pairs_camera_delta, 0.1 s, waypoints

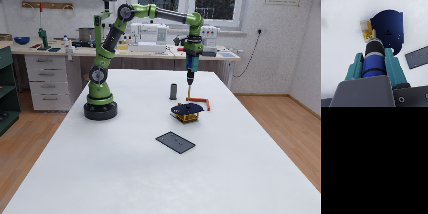R 150 -188 1214, -4 91 40, 49 37 -79, 35. Camera 571, 4 -91 -41

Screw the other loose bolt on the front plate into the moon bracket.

position x=-22 y=+0 z=+13 rotation rx=+0.0 ry=-0.1 rz=+0.1 grip=-35
